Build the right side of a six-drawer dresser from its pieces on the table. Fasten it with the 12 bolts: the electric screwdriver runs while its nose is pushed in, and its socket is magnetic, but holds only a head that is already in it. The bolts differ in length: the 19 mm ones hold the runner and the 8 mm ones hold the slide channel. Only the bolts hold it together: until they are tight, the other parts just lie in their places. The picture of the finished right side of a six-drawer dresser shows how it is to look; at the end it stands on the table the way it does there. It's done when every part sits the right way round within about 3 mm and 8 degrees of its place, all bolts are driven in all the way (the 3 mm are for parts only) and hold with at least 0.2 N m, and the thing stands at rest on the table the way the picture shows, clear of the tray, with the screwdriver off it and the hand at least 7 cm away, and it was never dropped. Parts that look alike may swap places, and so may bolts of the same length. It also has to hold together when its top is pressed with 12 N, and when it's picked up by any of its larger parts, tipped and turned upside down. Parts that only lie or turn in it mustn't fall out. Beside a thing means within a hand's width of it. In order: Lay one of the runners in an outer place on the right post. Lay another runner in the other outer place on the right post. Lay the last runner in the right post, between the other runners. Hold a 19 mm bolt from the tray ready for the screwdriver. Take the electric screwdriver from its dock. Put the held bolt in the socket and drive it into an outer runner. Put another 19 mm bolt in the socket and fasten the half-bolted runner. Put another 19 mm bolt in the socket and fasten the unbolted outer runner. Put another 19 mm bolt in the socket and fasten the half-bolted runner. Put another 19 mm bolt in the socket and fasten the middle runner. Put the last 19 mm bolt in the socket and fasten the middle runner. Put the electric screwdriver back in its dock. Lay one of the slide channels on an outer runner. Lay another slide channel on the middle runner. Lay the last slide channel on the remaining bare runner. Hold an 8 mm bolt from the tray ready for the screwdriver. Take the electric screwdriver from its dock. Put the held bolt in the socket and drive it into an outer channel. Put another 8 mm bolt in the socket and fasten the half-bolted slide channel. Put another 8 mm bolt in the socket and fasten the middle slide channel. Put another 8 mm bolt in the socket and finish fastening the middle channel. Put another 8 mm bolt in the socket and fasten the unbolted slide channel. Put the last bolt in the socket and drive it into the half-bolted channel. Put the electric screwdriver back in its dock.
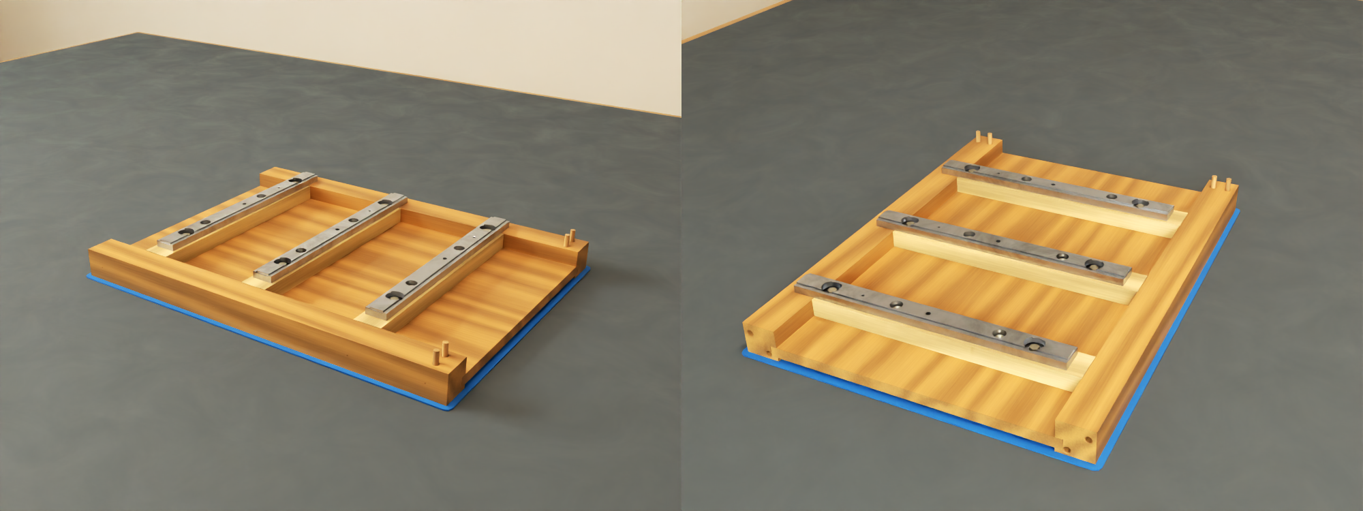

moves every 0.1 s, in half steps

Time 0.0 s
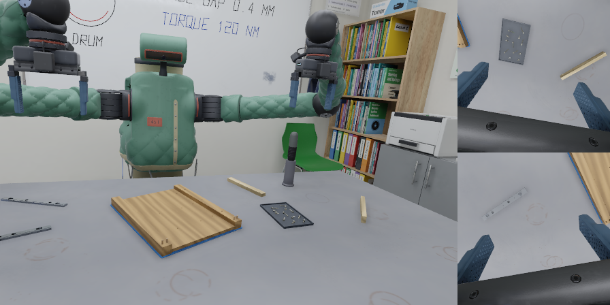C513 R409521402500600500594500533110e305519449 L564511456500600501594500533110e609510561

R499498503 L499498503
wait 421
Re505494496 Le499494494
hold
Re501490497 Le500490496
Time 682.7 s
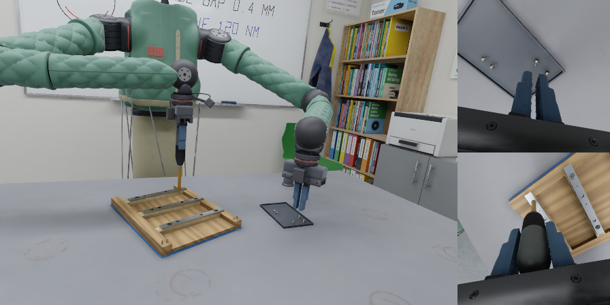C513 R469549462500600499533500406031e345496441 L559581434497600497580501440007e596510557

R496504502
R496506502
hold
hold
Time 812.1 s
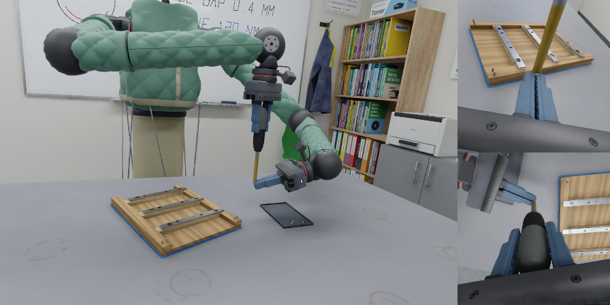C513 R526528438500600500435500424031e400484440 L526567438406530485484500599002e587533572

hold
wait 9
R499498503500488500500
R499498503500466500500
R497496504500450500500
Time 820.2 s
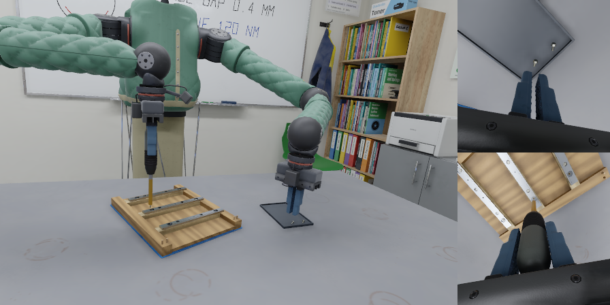C513 R457544421500600500533500406031e332481441 L552581425497600498575500434007e592508547

hold
hold
hold
hold
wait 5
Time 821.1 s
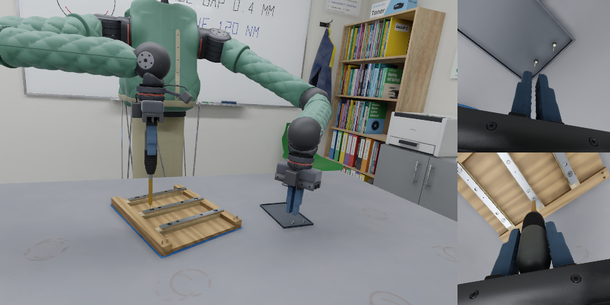C513 R457544421500600500533500406031e332481441 L552581425497600498576500435007e592508547

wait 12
R499496503
R504498503
R505502502
R503508501
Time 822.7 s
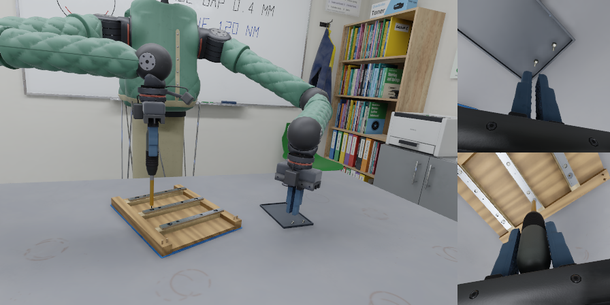C513 R458545421500600500533500406031e333482440 L552581425497600498576500435007e592508547

R499512503
R499510503
R498504501
R498502501
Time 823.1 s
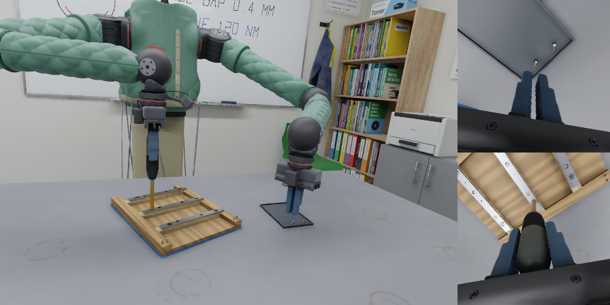C513 R458548421500600500533500406031e333483441 L552581425497600498576500435007e592508547

R497502504
R499502503
R499500503
R496500502
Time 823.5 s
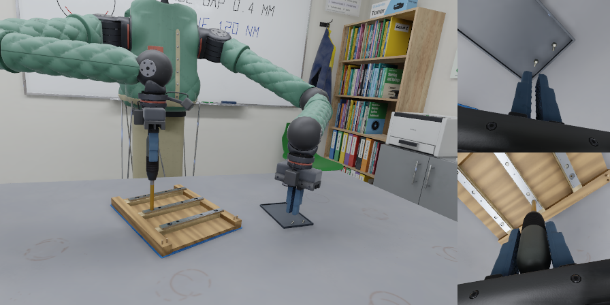C513 R458548422499600500533500406031e333483441 L552581425497600498576500435007e592508547

hold
R497498499
R500498500
R498498501500500500500
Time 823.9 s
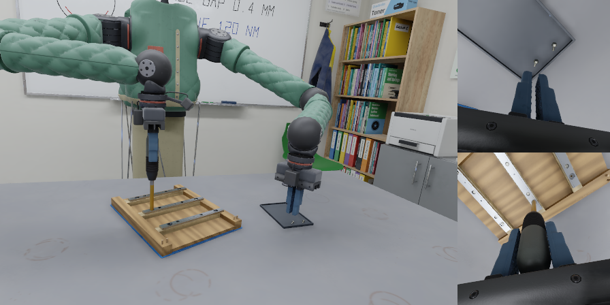C513 R458548421500600501533501406031e333484441 L552581425497600498576500435007e592508547

R499498503
hold
hold
hold
hold
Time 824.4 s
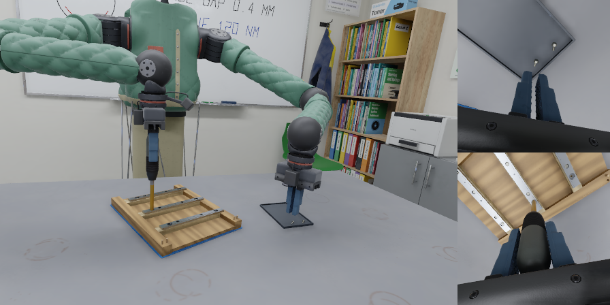C513 R458548421500600500533500406031e333483441 L552581425497600498576500435007e592508547

Re508542507
hold
hold
hold
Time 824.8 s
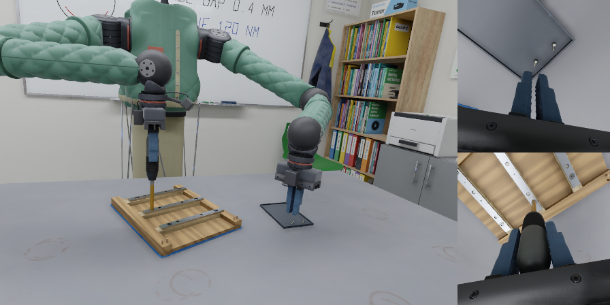C513 R458548421500600500533501406031e333488442 L552581425497600498576500435007e592509547

hold
hold
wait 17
R501498502
hold
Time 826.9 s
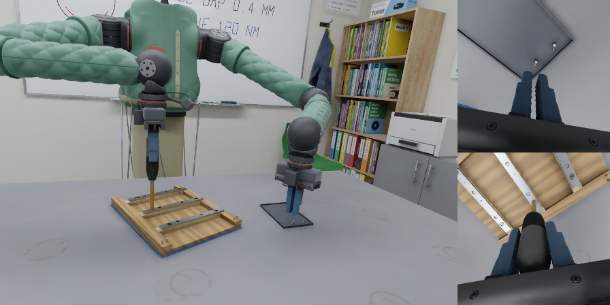C513 R458548421499600500533501406031e333488442 L552581425497600498576500435007e592509547

hold
hold
R497496504
hold
R497498499
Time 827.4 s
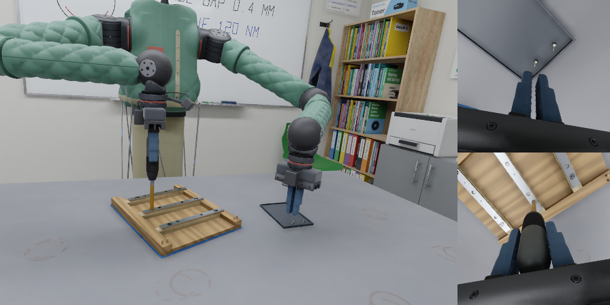C513 R458548422499600500533500406031e333488442 L552581425497600498576500435007e592509547

hold
R498498501
R499498503
R499498503
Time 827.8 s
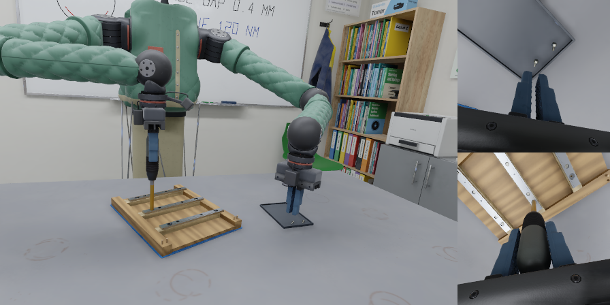C513 R458548421500600500533501406031e333488442 L552581425497600498576500435007e592509547

hold
hold
Re509522505
hold
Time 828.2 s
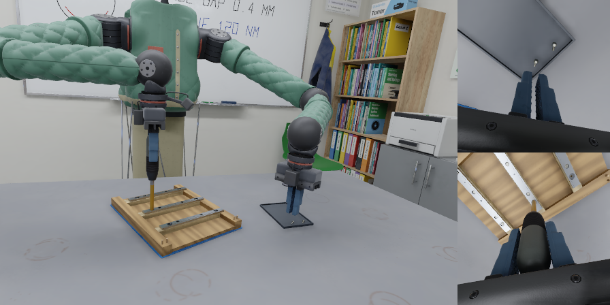C513 R458548421499600500533500406031e333489442 L552581425497600498576500435007e592508547

hold
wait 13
R499502503
R499504503
R498506501
